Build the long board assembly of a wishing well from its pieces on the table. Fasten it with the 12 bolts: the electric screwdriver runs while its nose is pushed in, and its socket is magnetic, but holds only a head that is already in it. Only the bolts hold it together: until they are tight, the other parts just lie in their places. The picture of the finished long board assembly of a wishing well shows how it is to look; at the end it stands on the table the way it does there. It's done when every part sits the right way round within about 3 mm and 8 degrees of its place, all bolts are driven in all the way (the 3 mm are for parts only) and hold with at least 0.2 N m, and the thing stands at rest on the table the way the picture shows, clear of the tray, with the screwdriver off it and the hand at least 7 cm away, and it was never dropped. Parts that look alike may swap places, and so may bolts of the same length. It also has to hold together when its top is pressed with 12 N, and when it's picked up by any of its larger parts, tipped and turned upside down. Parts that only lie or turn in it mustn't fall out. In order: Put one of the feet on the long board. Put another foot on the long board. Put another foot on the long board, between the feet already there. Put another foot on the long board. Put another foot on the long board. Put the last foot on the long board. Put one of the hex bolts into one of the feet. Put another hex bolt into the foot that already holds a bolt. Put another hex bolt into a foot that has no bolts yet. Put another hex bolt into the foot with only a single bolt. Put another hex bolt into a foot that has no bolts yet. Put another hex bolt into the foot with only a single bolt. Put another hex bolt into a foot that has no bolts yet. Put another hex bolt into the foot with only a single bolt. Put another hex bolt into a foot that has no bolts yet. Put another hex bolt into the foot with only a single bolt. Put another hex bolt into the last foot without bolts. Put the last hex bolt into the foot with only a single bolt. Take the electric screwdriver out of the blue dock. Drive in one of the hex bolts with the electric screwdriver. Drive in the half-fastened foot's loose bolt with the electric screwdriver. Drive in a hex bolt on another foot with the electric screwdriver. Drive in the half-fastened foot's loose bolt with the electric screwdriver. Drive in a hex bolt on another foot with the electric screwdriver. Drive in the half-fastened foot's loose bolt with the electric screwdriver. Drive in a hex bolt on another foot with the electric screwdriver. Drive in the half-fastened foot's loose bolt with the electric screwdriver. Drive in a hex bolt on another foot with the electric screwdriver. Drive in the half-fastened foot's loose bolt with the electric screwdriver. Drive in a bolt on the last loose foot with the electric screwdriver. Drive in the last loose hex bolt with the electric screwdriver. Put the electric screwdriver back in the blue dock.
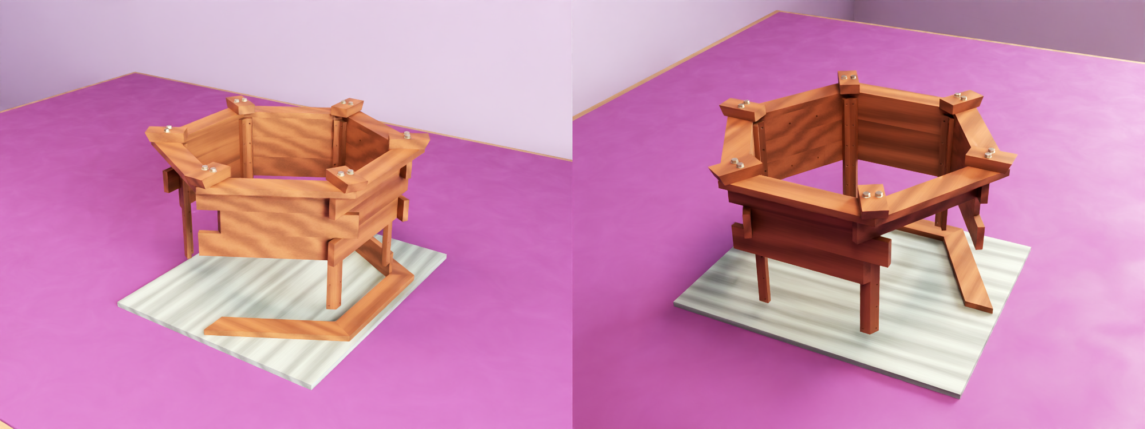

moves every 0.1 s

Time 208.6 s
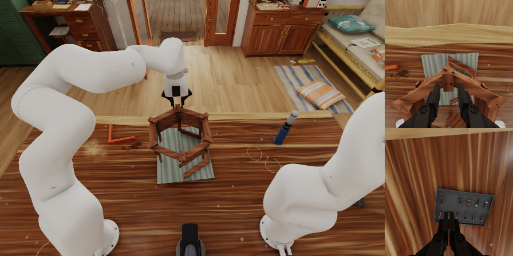C550 R667681342506600495498495400002e591561303 L481645408501600501600499506033e434569314

R451471513495493518500 L519464475500517501500
R449474513495494519500 L526469465499519501500
R446476514495494519500 L528472461500520500500
R446477513495494519500 L529477461500519500478
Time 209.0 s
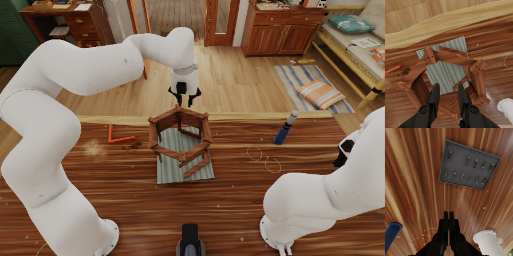C550 R647671347482598488508490401002e588560292 L491632394501600501598499479033e431565307

R444478515495493519500 L532482459499520501500
R443479515495493519500 L533485459499520501500
R441480515495493519500 L533485459500520500500
R443480514496494518500 L533486460500519500500
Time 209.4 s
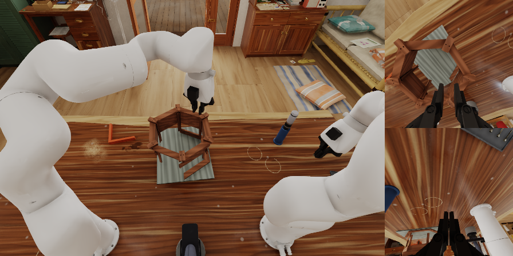C550 R624663353461590480520487403002e587559292 L505626378501600500588499453014e431563301

R442481514496494519500 L535487459500519500500
R442481513495494519500 L536490460499520500500
R441482512495493519500 L536490460500520500500
R442483512495493518500 L538496462500519500500
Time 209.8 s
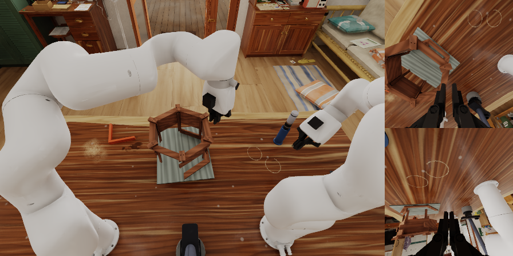C550 R601655358443576470532487406002e586560296 L519622361501600500571500430011e433563298

R443484511495494518500 L541503466500519500500
R441484511495494519500 L539511477499517500500
R442484509496494519500 L532516491500513500500
R442483508496494519500 L521515502500507500500
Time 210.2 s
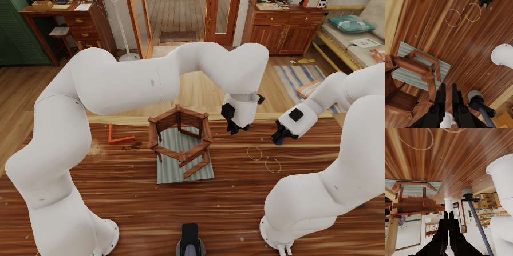C550 R578649362429558460543491410002e584560303 L534626354500600500555500416011e440566301

R443484507495494518500 L511511503500503500500
R443485504495494518500 L506505502
R443487500496494518500
R447490496496495516500
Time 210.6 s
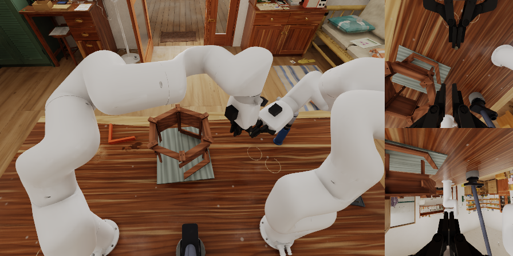C550 R554643363422537450553497415002e581562310 L536628355500600500554499416011e443568303

R461495491497497510500
R475498490499499505500
R485499492
R492499495
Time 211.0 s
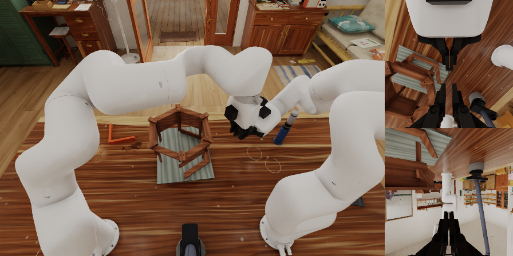C550 R545643360420531448554499416002e580562309 L536628355500600500554499416011e443568303

hold
hold
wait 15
L500501500
L501503501
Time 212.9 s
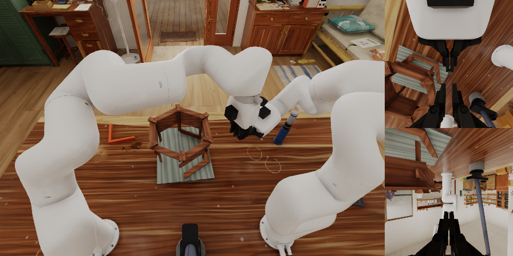C550 R544642360420531448554499416002e580561308 L536628355500600500554499416011e443568303

L503506501
L505510503
L506513503
L505513502
